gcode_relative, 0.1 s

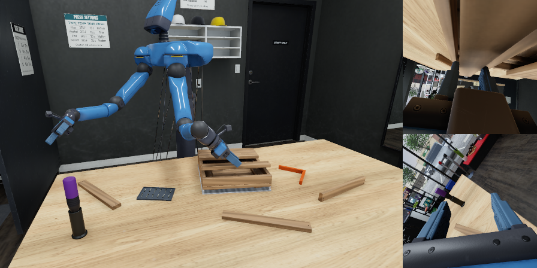R 762 227 983, 52 82 -22, 57 -53 -62, 70. L 155 806 887, -61 40 -68, -55 -84 0, 37. Base. Camera 873 1474 1317, -59 -75 -30, -79 62 -1

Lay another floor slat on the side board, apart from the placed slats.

T2 G91 G1 X-0.7 Y-1.6 Z-4.3 A0.0 B0.0 C0.0 S26.8
